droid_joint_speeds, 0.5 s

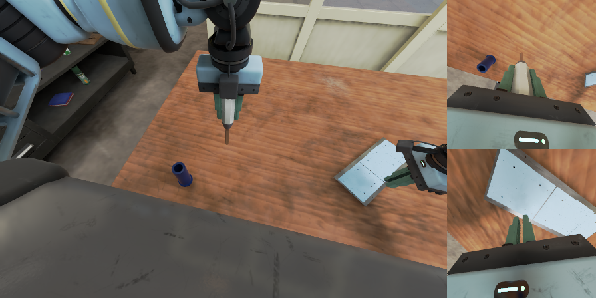R joints 122 76 -103 106 -93 79 -57, 457 -440 818, -1 0 -100, 100 -4 -1, 7. L joints 134 24 -88 105 -76 94 91, 453 63 989, 0 0 -100, 17 -99 0, 30. Torso joints 360. Base. Camera 198 16 1246, 51 12 -85, 22 -97 0

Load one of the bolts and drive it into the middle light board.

[0.00, 0.00, 0.00, 0.00, 0.00, 0.00, 0.00, 0.92, 0.00, 0.00, 0.00, 0.00, 0.00, 0.00, 0.00, 0.87, 0.000, 0.009, -0.138, 0.001]
